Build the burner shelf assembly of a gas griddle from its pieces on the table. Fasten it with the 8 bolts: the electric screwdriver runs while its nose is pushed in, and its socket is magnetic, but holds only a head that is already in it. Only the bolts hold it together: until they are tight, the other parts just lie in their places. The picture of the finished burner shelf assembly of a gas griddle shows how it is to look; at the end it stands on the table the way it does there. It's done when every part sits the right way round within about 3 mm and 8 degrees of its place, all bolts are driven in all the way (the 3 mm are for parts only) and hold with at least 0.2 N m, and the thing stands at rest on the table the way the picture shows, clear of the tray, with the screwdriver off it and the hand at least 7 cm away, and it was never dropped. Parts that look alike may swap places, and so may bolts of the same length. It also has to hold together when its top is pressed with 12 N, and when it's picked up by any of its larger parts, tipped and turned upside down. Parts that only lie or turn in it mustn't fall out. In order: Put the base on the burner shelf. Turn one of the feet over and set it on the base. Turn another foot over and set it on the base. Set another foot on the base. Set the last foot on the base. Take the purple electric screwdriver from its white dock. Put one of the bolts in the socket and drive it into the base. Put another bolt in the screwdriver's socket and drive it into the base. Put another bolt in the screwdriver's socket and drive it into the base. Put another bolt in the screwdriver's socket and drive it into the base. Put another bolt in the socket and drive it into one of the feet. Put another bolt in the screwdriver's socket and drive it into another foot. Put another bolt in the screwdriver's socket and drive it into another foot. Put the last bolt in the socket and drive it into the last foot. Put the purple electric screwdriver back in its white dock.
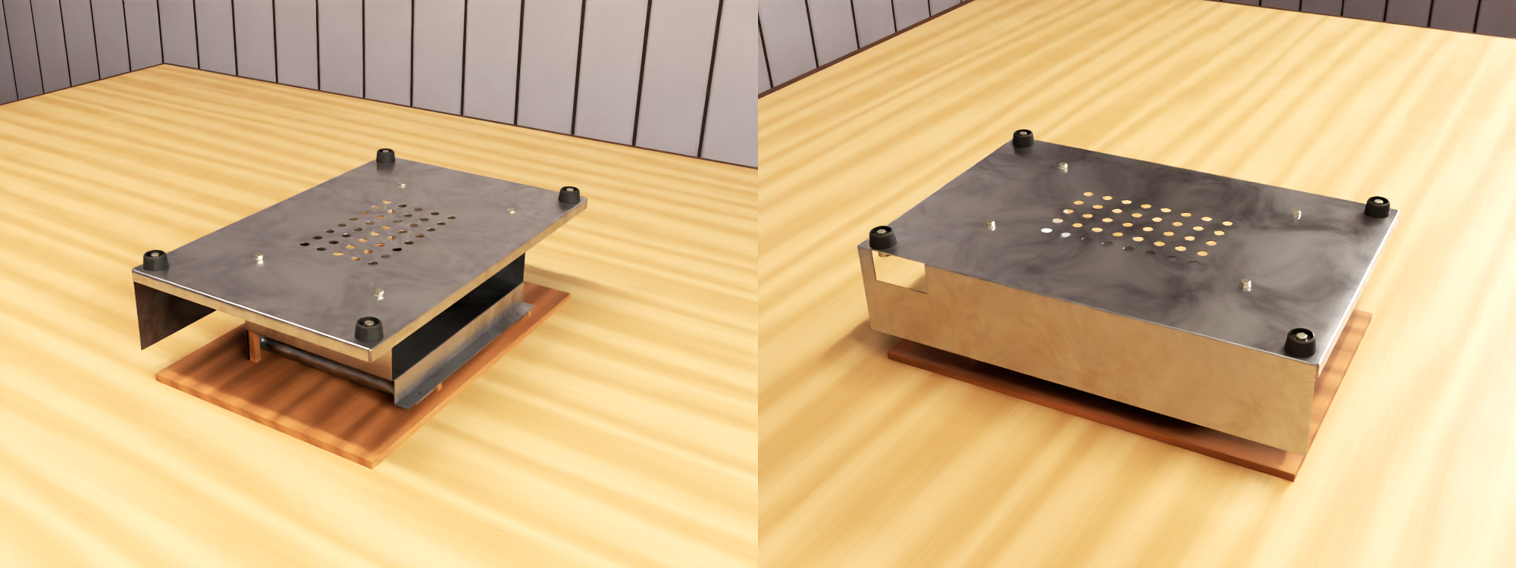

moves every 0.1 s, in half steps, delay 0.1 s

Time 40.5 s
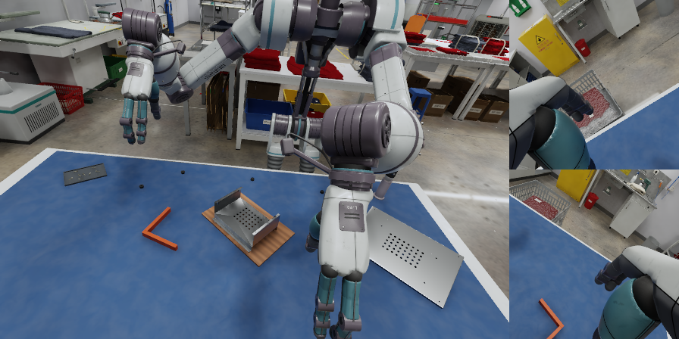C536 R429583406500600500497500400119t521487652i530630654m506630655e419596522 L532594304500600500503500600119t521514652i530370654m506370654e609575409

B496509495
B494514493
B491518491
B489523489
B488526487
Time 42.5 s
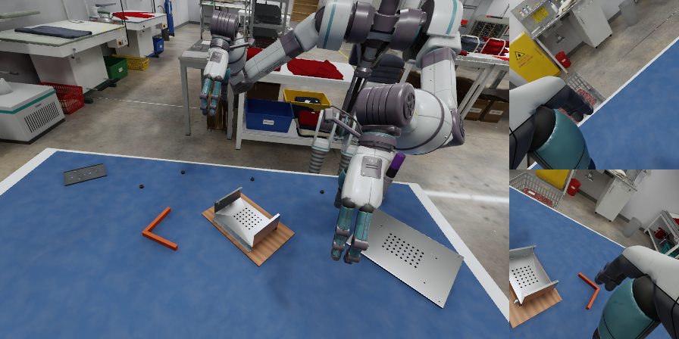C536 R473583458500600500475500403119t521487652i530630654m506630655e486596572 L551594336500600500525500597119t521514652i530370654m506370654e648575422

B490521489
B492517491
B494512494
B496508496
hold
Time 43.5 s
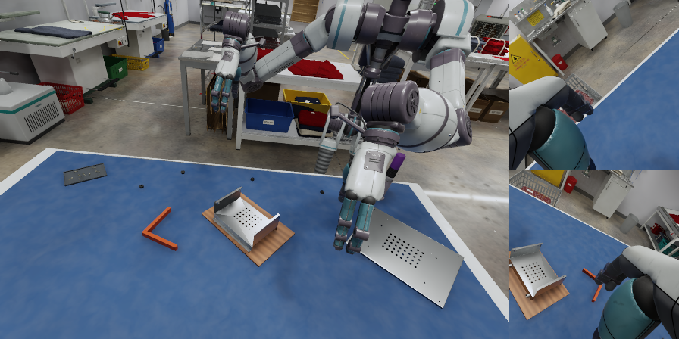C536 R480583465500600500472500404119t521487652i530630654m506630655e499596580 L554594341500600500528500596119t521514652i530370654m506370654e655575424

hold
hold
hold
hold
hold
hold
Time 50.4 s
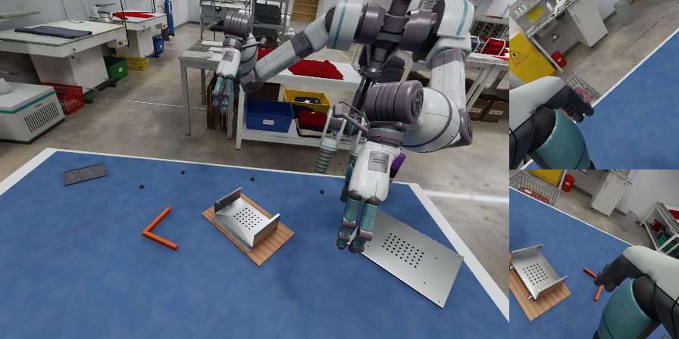C536 R482583465504600500468501405116t521489653i530624655m506627654e499596579 L556594341498600503525497597116t522510653i530374654m506373654e656575424

R550512473507532467500t500509500i500495498m500491500e490496474 L569510496531478511500t500490500i500510500m500511500
R559512470508538461500t500510500i500496498m500490500e477474493 L579514495535474511500t500490500i500510500m500511500e537510495
R565516471508540459500t500510500i500495499m500489500e474470498 L587520497537474509500t500490500i500510500m500511500e559498484
R573522468510540459500t500510500i500493500m500489500e477474495 L589522499533474509500t500489500i500510500m500511500e583486474
R582530463510540461500t500511500i500490500m500489500e486486486 L591526497529476506500t500489500i500510500m500511500e591480473
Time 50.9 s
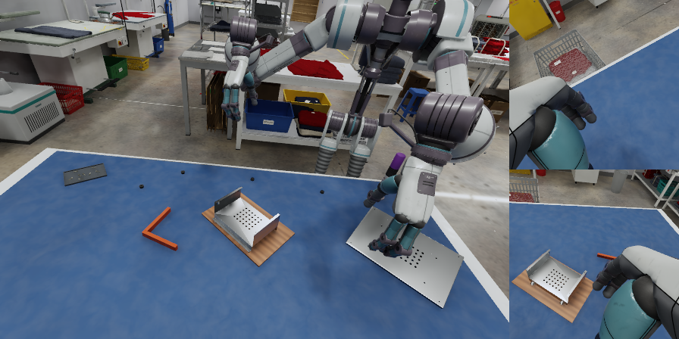C536 R498587458536593501444522420088t521504653i530614654m506611654e496594575 L575598342485594529506471596083t522494653i530391655m506391654e666578422

R587534460511540465500t500511500i500489500m500489500e486488482 L591530497528478504500t500489500i500510500m500510500
R587536460513538468500t500511500i500489500m500489500e492496475 L589530497528478504500t500490500i500510500m500510500e559508498
R585536460513538468500t500510500i500490500m500489500e503512462 L587532500528480502500t500491500i500511500m500511500
R587536460513538468500t500509500i500490500m500489500e503512464 L587526499526480502500t500491500i500511500m500511500
R588540462515536470500t500509500i500489500m500490500 L587534500526480502500t500491500i500511500m500511500
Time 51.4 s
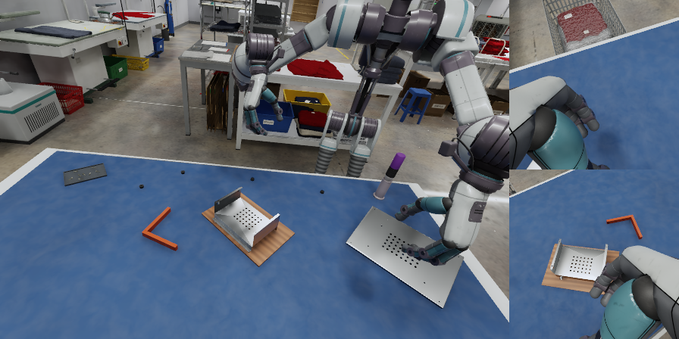C536 R520594448560580494432547444058t521519653i530598655m506595654e493592569 L596604342475585545491451587053t522479653i530406655m506406654e685578420

R590542465514536472500t500509500i500489500m500495500e512522459 L587540502526478500500t500491500i500506500m500505500
R590542463516536474500t500509500i500494500m500495500e514522458 L585534500525478498500t500496500m500501500
R586546464518536476500t500503500i500495500m500496500 L585536500525480498500t500493498i500508498m500504499
R586548464518536476500t500503500i500496500e531538452 L583534500525480498500t501483495i500515496m500509497
R588552466520536475500t500502499e527532455 L585542500525480496500t502475493i500518495m500511497
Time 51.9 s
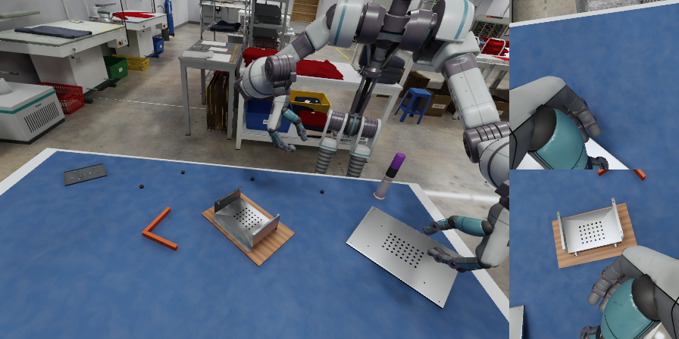C536 R546606437575563481434572479032t521531653i530584655m506584655e498599557 L620613343463572558475432569027t522466652i530420654m506417654e695582423

R586548466520536477500t501510498i500494499m500497499 L585540500523482495500t502482495i500511497m500507498
R586546464519534479500t501516496i500490497m500494498 L583536500521482497500t499512504i500488503m500494502e550490501
R586550464519532481500t501512497 L582540504521484495500m500492503e563478497
R588554464519530483500t499493502i500505501m500502501 L587542502519484495500e561478497
R588554466518528484500 L585544500517484494500
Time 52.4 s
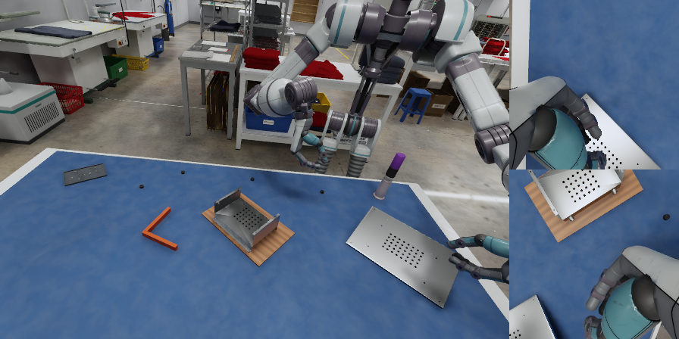C536 R569619428578552467448585512010t523546650i529573652m506578653e511611545 L641624345455561565462421548023t522463652i530420654m506419654e707582424

R586552466518526486500 L581544500517486494500
R584552466518524486500 L579544501517486494500
R586552466516524486500 L578546503517486494500
R586550466516524488500 L578544503515488494500
R584552466516522490500 L578546505513490494500
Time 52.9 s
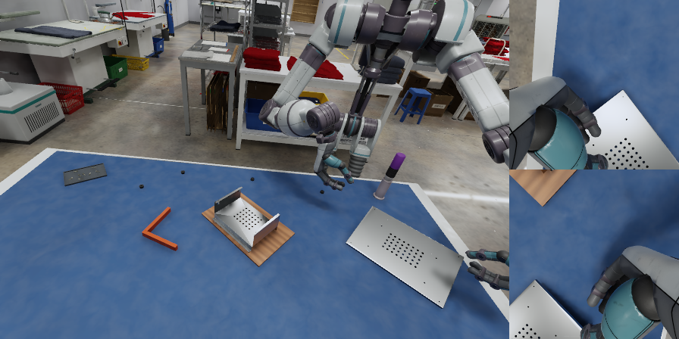C536 R591633418576548457465587536028t521534653i530582654m506582654e532623534 L662635345448553568453417529027t522466653i530418654m506418654e716581425

R578550467513518492500 L572542504511490494500
R567546471511516492500 L564540501511492494500
R554536478509512493500e561518483 L550530501509494495500
R541528484508510497500 L536522501505496497500
R523516491 L520512503
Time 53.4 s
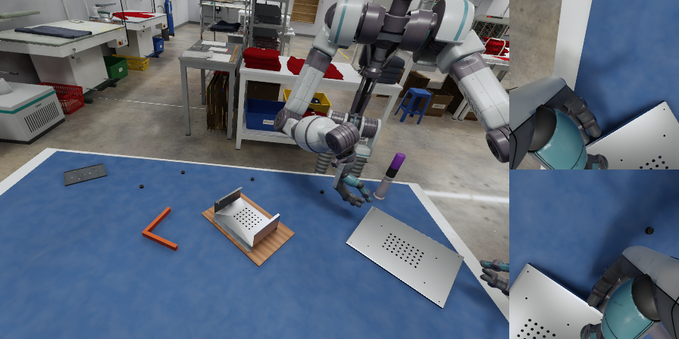C536 R609644411574548452478584550028t521534653i530582654m506582654e550630528 L678644346445548569448416517027t522466653i530418654m506418654e718580425

L508504501500500498500
hold
hold
hold
hold
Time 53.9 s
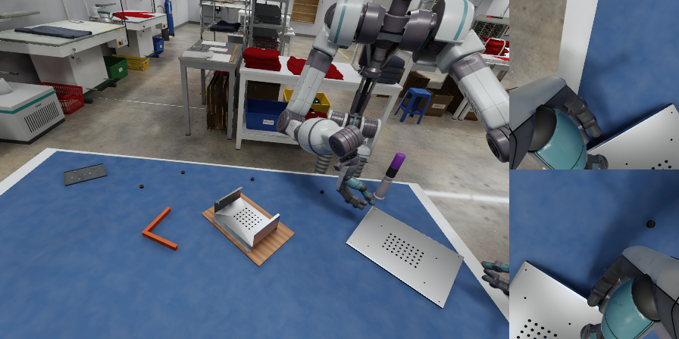C536 R611646410573549451478583551028t521534653i530582654m506582654e554631527 L680645346445548569447417517027t522466653i530418654m506418654e719580425

hold
hold
hold
hold
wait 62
R500514500 L495512503
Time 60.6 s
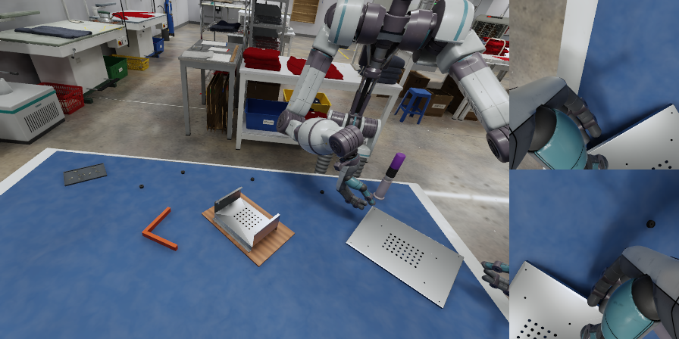C536 R611646410573549451478583551028t521534653i530582654m506582654e554631527 L680646346445548568447417517027t522466653i530418654m506418654e719580425

R498534498500502500500 L490532511500502500500
R499560496 L481558519
R501578494500502498500 L474576525500504500500
R510572487500502500500 L470570526
R521546481 L470546528e499526518
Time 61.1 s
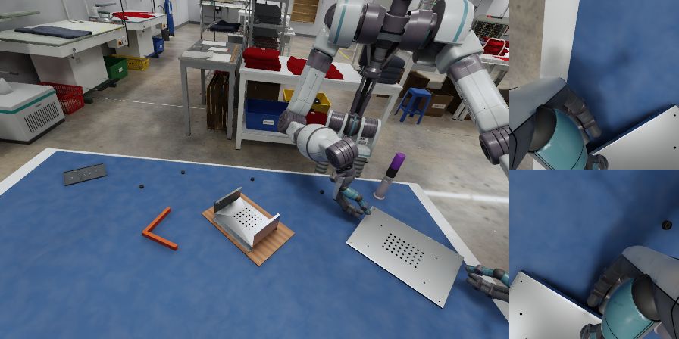C536 R611657409573548451479583552028t521534653i530582654m506582654e555632529 L677656350447548570448417517027t522466653i530418654m506418654e716584427

R528516474 L472518528
R530504472 L471506530
R527502478 L476504529
R519502483 L481500519
R510500487 L489500508
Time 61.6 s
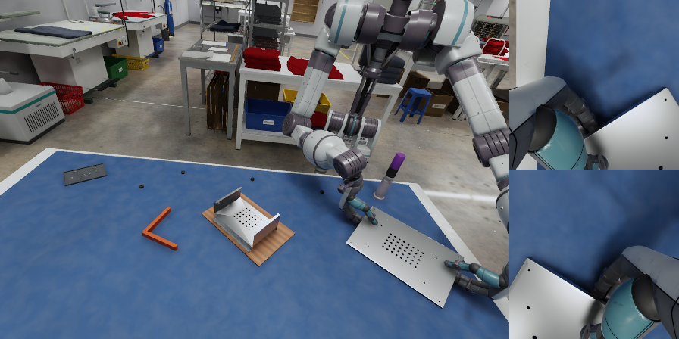C536 R618663403572549451479583552028t521534653i530582654m506582654e561632525 L669663358447549570448417518027t522466653i530418654m506418654e717591432

L493500503
R500500500
hold
hold
hold
Rt500503500i500499500m500498500 Lt500498500i500501500m500502500
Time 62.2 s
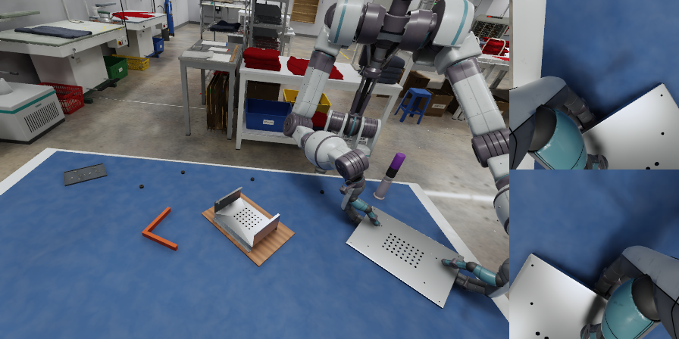C536 R619663402572549450479583552028t521534653i530582654m506582654e562632523 L668662358447548570448417518027t522466653i530418654m506418654e717591433

Rt500506500i500496500m500495500 Lt500495500i500504500m500505500
Rt500506500m500495500 Lm500505500
Rt500505500i500496500m500495500 Lt500496500i500504500m500505500
Rt500505500i500496500m500495500 Lt500496500i500504500m500505500
Rt500504500i500496500m500495500 Li500504500m500505500
Rt500505500i500501500m500495500 Lt499496500i500504500m500505500
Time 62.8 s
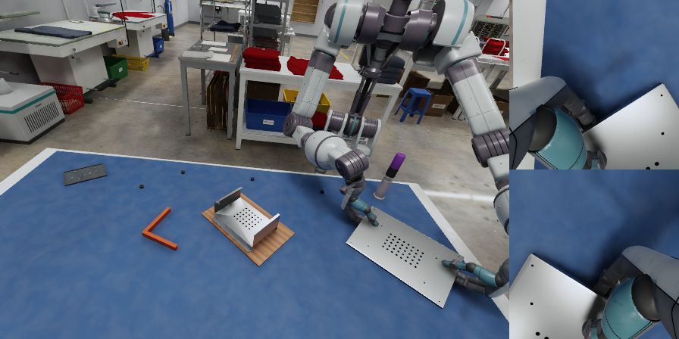C536 R619663402572549450479583552015t521541653i530577655m506575655e562632523 L668662358447548570448417518016t522460653i530423654m506425655e717591433

Rt500505500m500495500 Lt499496500i500499500m500505500
Rt500505500m500495500 Lt500496500m500505500
Rt500499500m500495500 Lt500496500m500505500
Rt500503499i500498500m500500499 Lt500496500m500505500
Rt501508498i500495499m500499499 Lt500500499i500501500m500501500
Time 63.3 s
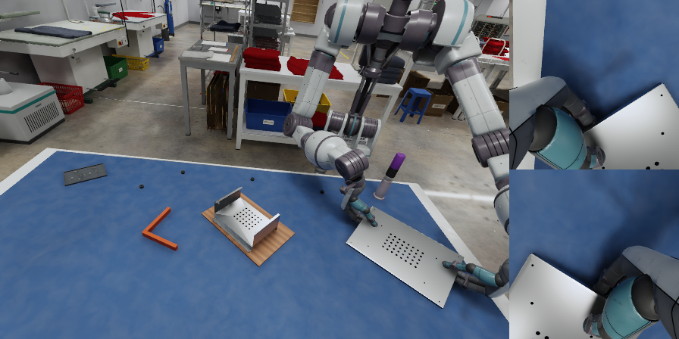C536 R619663402572549450479583551007t521546654i530579655m506568655e562632523 L668662358447548570448417518006t521455653i530423655m506433655e717591433

Rt501513496i500493498m500499498 Lt501496498i500504499m500501498
Ri500493498m500498499 Lt501491497i500506498m500503497
Rt501512496m500497499 Lt501489497i500506498
R500502500500500500500
Lm500503499
hold
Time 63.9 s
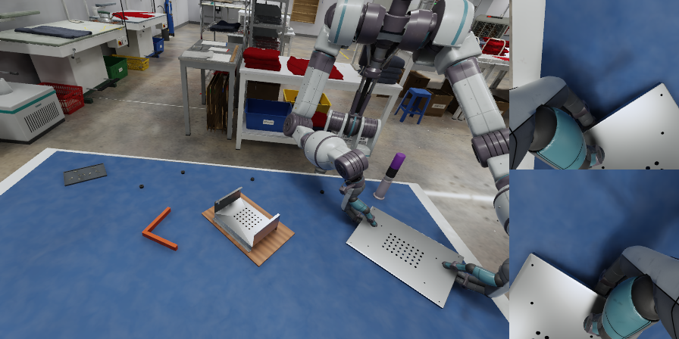C536 R619663402572548450480584551003t521548653i530575654m506567654e562632524 L667662359447548570448416518002t521453653i530426654m506434654e717591433

hold
hold
hold
hold
hold
hold
hold
hold
hold
hold
hold
hold
hold
hold
hold
Rm500497498
hold
hold
hold
hold
hold
hold
hold
hold
hold
Lm501504498
hold
Lt500491497
hold
hold
hold
hold
hold
hold
hold
hold
hold
hold
hold
hold
hold
hold
hold
hold
hold
hold
Lt501490497
hold
Rt500512496
hold
hold
Rt501512496
hold
hold
hold
hold
hold
hold
Li500503499
hold
hold
hold
hold
hold
hold
hold
hold
hold
hold
Ri500496499
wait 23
Li500503500
hold
hold
Li500504499
hold
hold
R500492502 L500492500
R500480502 L500480500t502490497
R500462500500500502500 L502462498
R498446500i500494499 L502446498498500500500t501491497e527486498
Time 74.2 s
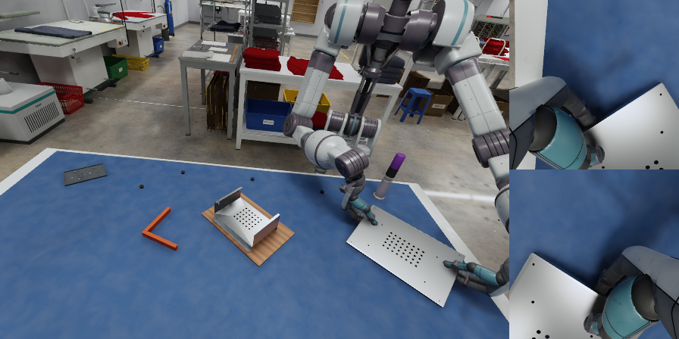C536 R619660402572548450480584551003t521548653i530576654m506567654e562632524 L667660359447548570448416518002t522452652i530425654m506434654e718592433

R496436501e487492480 L498434500498500502500i499505498e539474494
R492424503500498502500 L494424501e546462489
R479416505497498504500e463482478 L481414503498500502500e545450482
R462414509497500504500 L465410507497500504500e543442480
R441424514495500503500e448482494 L444420512497500506500e532442476
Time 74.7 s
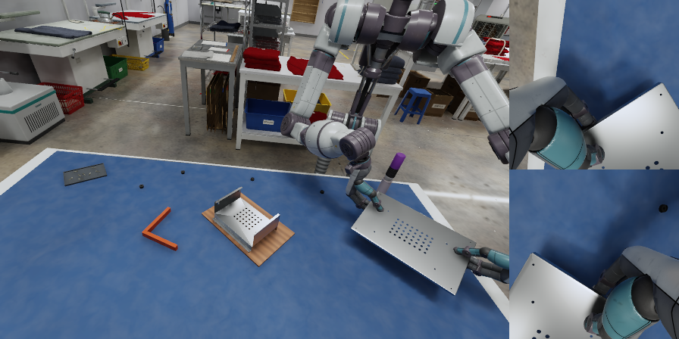C536 R616641402571548448479584549003t521549653i530577655m506567654e558630519 L665641359446548569449416519002t522452652i529425654m506434654e728584432

R423440517495498503500e434482507 L425438515499500506500e509460477
R406456519495498503500e419478516 L409456517499500506500i500504499
R398466518496498501500i499494498 L399466516497498508500
R396476519496500501500 L396476517497498508500
R398484524495500503500e437480541 L396480519497500506500
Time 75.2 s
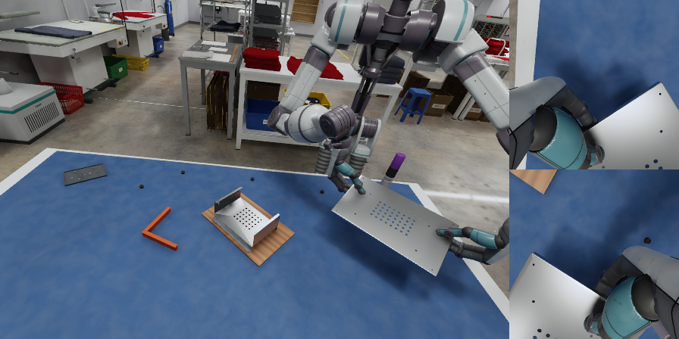C536 R594628406570546446478586545002t521549653i529576654m506567653e541625522 L643628363442547567454414520002t522452652i529425654m506434654e729578427

R398490524495500503500 L396486521497500506500
R396490521495498503500m501496499 L394488521
R396494521495498503500 L394492521497500504500e445508490
R394494521495500503500 L394492519497500506500
R396494521497500504500m500497498 L396494521497498506500
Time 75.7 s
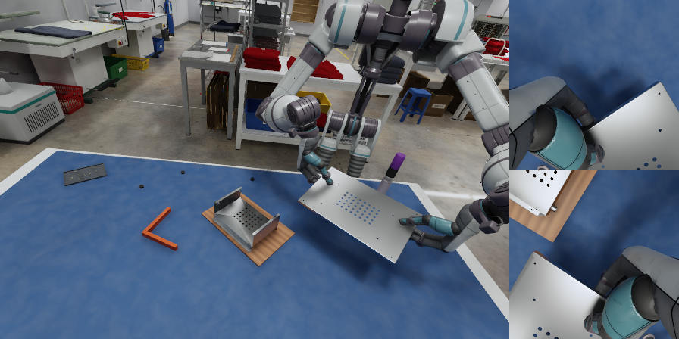C536 R567625411569545444476588541001t521549653i529575654m506566654e527620533 L616625368441545566458412522001t522451652i529425654m506434654e715581425

R398494522497500506500 L398496522497498506500
R398496522495500505500 L398498522
R398498522 L398500522497500504500t500493497
R396502521497500504500 L396500521495500505500e434500496
R396502519497500506500 L396500519
